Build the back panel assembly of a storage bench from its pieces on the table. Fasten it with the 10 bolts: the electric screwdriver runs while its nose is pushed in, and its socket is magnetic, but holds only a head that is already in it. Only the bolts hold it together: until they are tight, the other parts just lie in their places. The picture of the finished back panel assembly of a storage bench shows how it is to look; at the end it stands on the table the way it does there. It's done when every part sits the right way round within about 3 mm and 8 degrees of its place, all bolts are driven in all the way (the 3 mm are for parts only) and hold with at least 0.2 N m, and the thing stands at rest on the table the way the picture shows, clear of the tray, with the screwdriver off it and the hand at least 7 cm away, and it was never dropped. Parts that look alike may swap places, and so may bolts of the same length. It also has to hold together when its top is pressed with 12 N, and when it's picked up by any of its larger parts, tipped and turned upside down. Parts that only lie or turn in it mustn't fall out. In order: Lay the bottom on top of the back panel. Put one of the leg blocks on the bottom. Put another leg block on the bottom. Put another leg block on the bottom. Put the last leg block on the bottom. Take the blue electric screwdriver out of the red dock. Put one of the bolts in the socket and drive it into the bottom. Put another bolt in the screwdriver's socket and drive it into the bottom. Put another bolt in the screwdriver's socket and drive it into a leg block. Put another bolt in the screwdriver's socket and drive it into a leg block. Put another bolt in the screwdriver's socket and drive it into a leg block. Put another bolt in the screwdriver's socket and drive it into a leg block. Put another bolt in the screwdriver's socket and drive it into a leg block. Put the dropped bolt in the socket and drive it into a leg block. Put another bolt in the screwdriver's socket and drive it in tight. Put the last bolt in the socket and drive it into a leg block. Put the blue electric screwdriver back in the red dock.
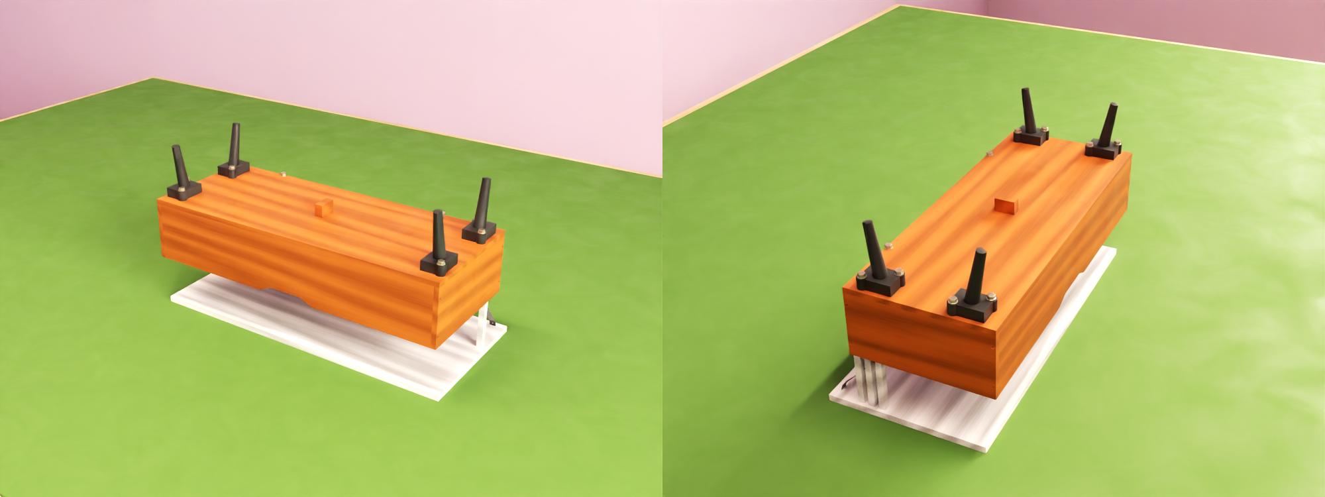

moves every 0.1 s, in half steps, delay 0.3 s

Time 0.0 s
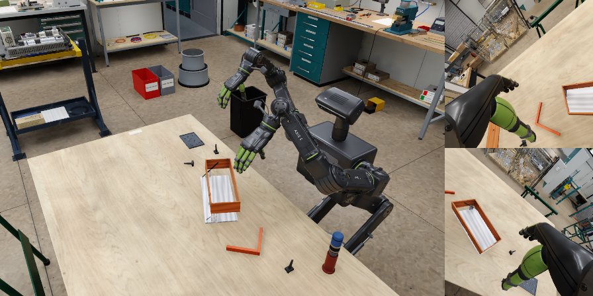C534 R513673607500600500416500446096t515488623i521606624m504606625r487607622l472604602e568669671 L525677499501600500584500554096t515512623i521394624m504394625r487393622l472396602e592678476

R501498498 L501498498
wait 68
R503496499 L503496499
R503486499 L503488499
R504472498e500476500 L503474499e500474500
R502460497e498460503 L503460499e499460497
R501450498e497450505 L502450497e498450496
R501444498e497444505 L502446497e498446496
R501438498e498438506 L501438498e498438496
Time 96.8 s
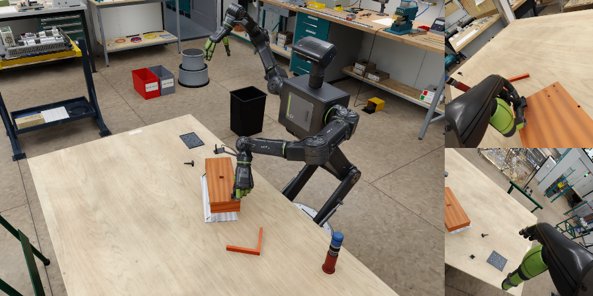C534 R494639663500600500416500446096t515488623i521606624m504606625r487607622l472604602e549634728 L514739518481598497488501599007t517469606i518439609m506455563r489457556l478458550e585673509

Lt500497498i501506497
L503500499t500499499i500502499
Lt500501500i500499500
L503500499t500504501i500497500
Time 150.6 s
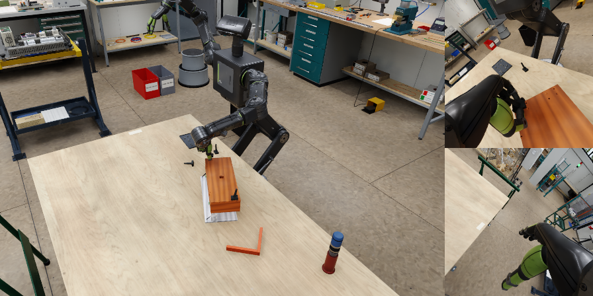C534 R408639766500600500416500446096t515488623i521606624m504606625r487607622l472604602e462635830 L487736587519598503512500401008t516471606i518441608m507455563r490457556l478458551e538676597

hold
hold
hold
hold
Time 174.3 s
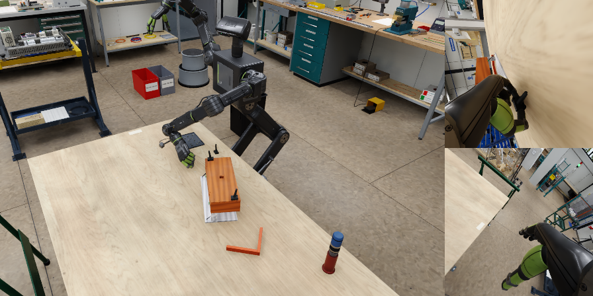C534 R407639766500600500416500446096t515488623i521606624m504606625r487607622l472604602e462635829 L465767614572569504502492600013t517474607i517435608m507456563r490459557l479458551e489686621

L504496499502500548500r499498499
L503496498504498549500
L502496499502498550500i501507497r500499500
L504500499501500549500
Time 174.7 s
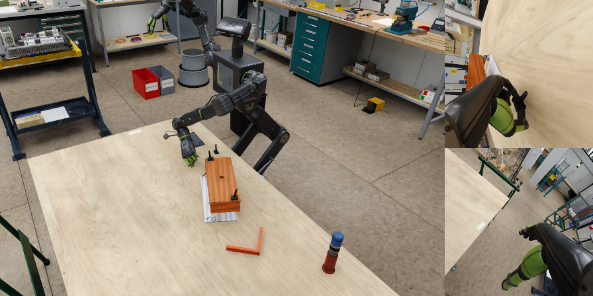C534 R408639766500600500416500446096t515488623i521606624m504606625r487607622l472604602e463635829 L465767614545589504505493600013t517474607i517435608m507455563r490458556l478458551e500679611

L504504499501500549500e572516470
Re500498503 L504506499502500550500
L503506500504500549500e578536478
L500504500502500550500e583552482
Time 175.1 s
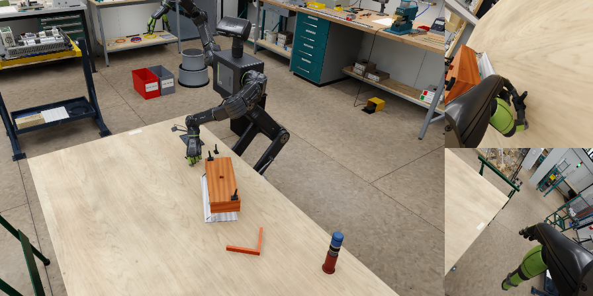C534 R407639766500600500416500446096t515488623i521606624m504606625r487607622l472604602e463635829 L463767614509599505507494600013t517473607i517435608m507455563r490457556l478458551e515677603

Re498502501 L504510499501500546500e579554490
L503504500501500542500e569546497
L502504499500500534500
L503510500501500522500
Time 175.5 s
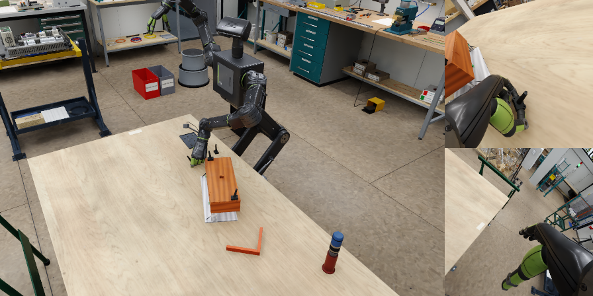C534 R408639766500600500416500446096t515488623i521606624m504606625r487607622l472604602e463635829 L462769614468594507509496599013t517473607i517435608m507455563r490457556l478458551e536688598

L503506500501500512500e521518502
L502502499500500507500
L502500499500500503500t500497498i501504498
Lt500499500i500501500
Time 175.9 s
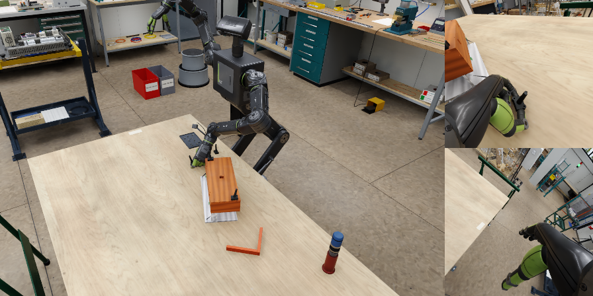C534 R408639766500600500416500446096t515488623i521606624m504606625r487607622l472604602e462635830 L462769614452587508510497599013t517473607i517435608m507455563r490457556l478458551e542692598

Lt500502500i500498500
Lt499505500i499496500
Lt499509500i499490499m500501502r500501502l500501501
Lt499508500i499490499m500501506r500502503
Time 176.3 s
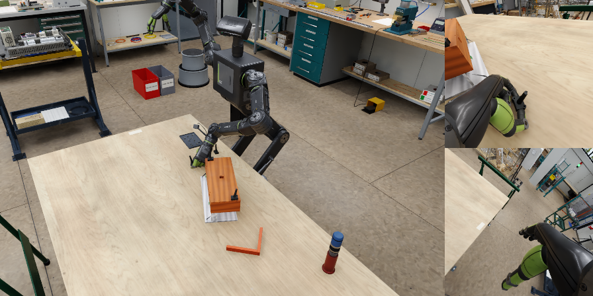C534 R408639766500600500416500446096t515488623i521606624m504606625r487607622l472604602e462635830 L462769614450586507510497599013t518473607i517435608m507455563r490457556l478458551e544694598

Lt499503499i499492499m500501508r500502507l500502505
Li500495500m500501507r500502507l501502507
L500498500499500496500t500498499i500497500m500500505
L500498500497500490500i499499501m500500504r500500503
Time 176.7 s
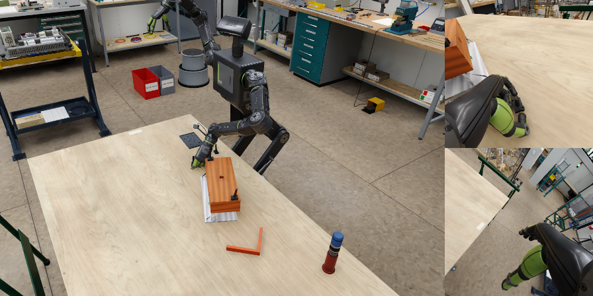C534 R408639766500600500416500446096t515488623i521606624m504606625r487607622l472604602e462635830 L462770614450586507510497599026t517482607i516425607m507456566r490458558l478459552e544694598

L499498498497500482500i499501501r500500502
L502496499496500474500i500503500l500500501
L503496500495502469500i500503500
L502496499494502472500
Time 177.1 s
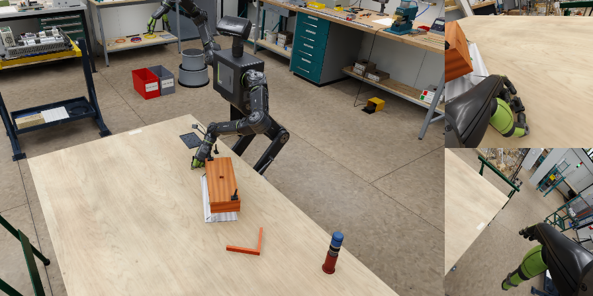C534 R408639766500600500416500446096t515488623i521606624m504606625r487607622l472604602e462635830 L462769614455589506510498600026t516481606i516422607m507457573r490460565l479461559e543694598

L502496499495500476500i500501500
L500496500497500482500
L500498500497500490500
L502500499499500496500
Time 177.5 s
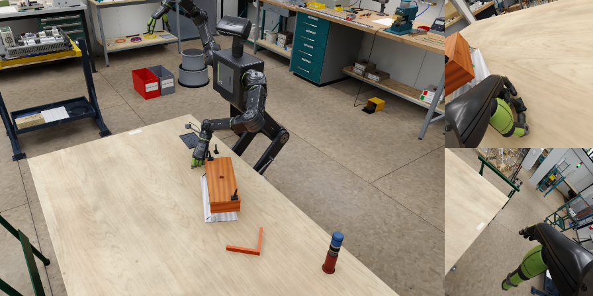C534 R408639766500600500416500446096t515488623i521606624m504606625r487607622l472604602e462635830 L463769614475597503510499599024t516481606i516425607m507457574r490460566l479461559e536691598

hold
hold
L501498502
hold
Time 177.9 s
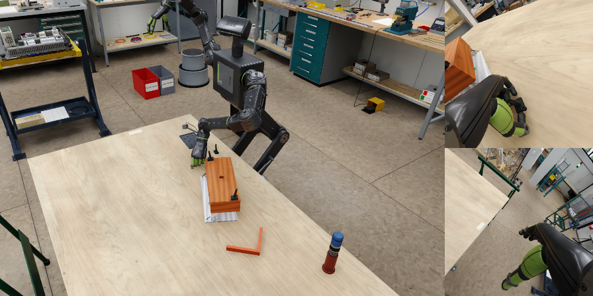C534 R408639766500600500416500446096t515488623i521606624m504606625r487607622l472604602e462635830 L463769614482598502510500599024t516480606i516425607m507457574r490460566l479461559e532691599

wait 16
L503502500500498500500
L504506502500494500500t500498500i500503500
L501504502500494500500t501496500i501505500
hold
Li500505500
